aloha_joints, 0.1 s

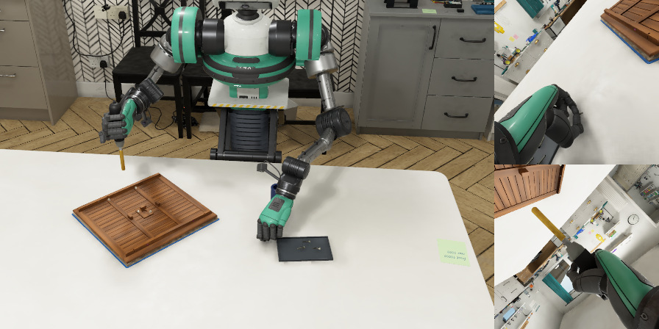R joints 18 37 -7 128 -14 -70 -53, 548 -382 284, 48 -87 -4, 85 48 -24, 0, tips 36 65 101, 20 37 70, 6 35 70, -9 29 69, -21 28 68. L joints 41 18 -31 77 35 -58 -7, 620 106 -4, 4 -3 -100, -87 50 -5, 0, tips 18 -39 105, 19 -52 107, 7 -44 65, -10 -42 58, -21 -41 53. Torso joints 232. Base. Camera 1855 156 1027, -84 -7 -53, -9 100 0
[0.708, 0.315, -0.539, 1.341, 0.611, -1.019, -0.116, 0.00, 0.018, -0.039, 0.105, 0.019, -0.052, 0.107, 0.007, -0.044, 0.065, -0.010, -0.042, 0.058, -0.021, -0.041, 0.053, 0.312, 0.639, -0.114, 2.235, -0.246, -1.226, -0.918, 0.00, 0.036, 0.065, 0.101, 0.020, 0.037, 0.070, 0.006, 0.035, 0.070, -0.009, 0.029, 0.069, -0.021, 0.028, 0.068, 0.232, 0.000, 0.000, 0.000]

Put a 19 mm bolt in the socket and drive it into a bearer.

[0.712, 0.317, -0.537, 1.353, 0.612, -1.033, -0.110, 0.00, 0.018, -0.042, 0.104, 0.020, -0.049, 0.106, 0.007, -0.045, 0.065, -0.010, -0.042, 0.058, -0.021, -0.041, 0.053, 0.315, 0.638, -0.112, 2.237, -0.239, -1.232, -0.921, 0.00, 0.034, 0.071, 0.098, 0.020, 0.045, 0.053, 0.005, 0.044, 0.053, -0.011, 0.041, 0.046, -0.023, 0.040, 0.045, 0.232, 0.000, 0.000, 0.000]
